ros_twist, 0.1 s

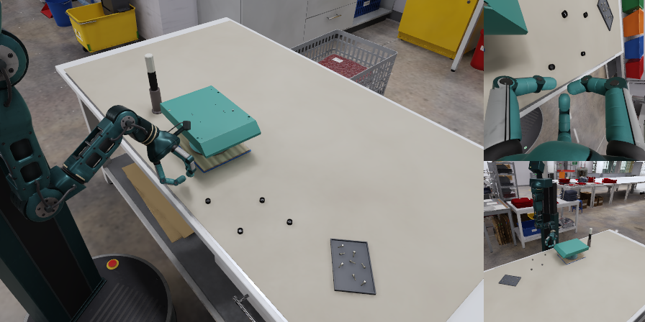R 307 239 84, 73 -13 -67, 19 -91 38, 17, tips 0 -23 139, 12 7 132, -12 7 132. Base. Camera 717 -390 813, -28 69 -67, 93 38 1

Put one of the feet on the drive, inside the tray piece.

twist: {linear: {x: 0.035, y: -0.028, z: -0.026}, angular: {x: 0.27, y: 0.48, z: -0.43}}
gripper: {position: 0.013}
thumb: {thumb_x: 0.000, thumb_y: 0.000, thumb_z: 0.000}
index: {index_x: 0.015, index_y: 0.004, index_z: 0.011}
middle: {middle_x: -0.012, middle_y: 0.002, middle_z: 0.011}
cmd_vel: {linear: {x: 0.000, y: 0.000}, angular: {z: 0.00}}
